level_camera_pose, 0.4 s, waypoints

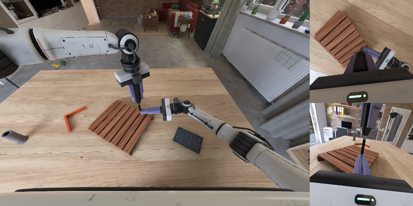R -74 498 352, -99 12 -3, -3 0 100, 1. L -86 383 353, 1 100 0, 82 0 57, 29. Base. Head 0 50. Camera 580, 0 77 64, 100 0 0
R481625338401512497497500600001 L478596338501600500582500557029 B500500500 E500500

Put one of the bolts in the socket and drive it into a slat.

R482624338401512497497500600016 L478596338500600499582500557000
